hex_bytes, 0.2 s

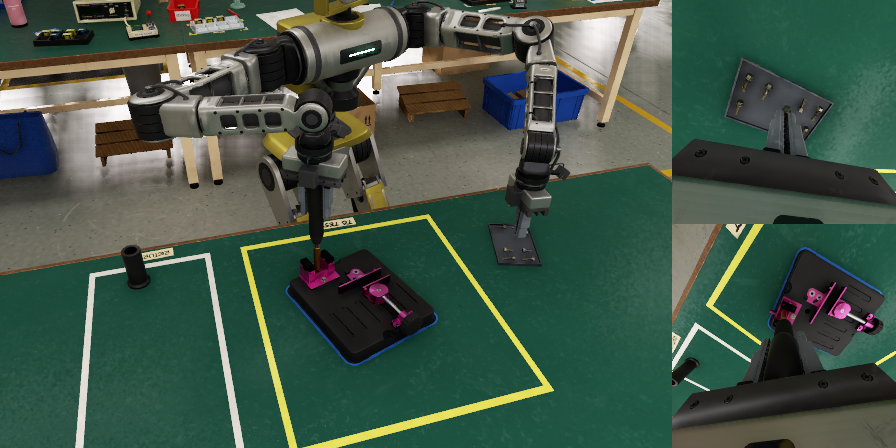R -40 645 913, 0 100 1, 95 1 -31, 34. L 416 796 1041, -1 100 -6, 17 -5 -98, 4. Base. Camera 841, 0 60 80, 100 0 0

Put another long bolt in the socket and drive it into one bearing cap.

8598746F7800800800C7878680F7D9741799542FFF800800800
